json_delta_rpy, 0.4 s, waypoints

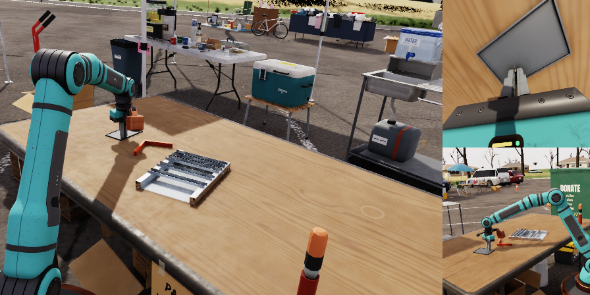R 704 497 17, 2 6 -100, 99 -12 1, 6. Base. Camera -182 -840 659, 70 59 -40, 67 -74 8

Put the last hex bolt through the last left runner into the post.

{"arm": {"position": {"x": 8.4, "y": -28.8, "z": 51.6}, "rotation": {"roll": -1.6, "pitch": 0.1, "yaw": 6.2}, "grip": 0.00}, "base": {"forward": 0.0, "left": -0.8, "turn_left": 0.0}}
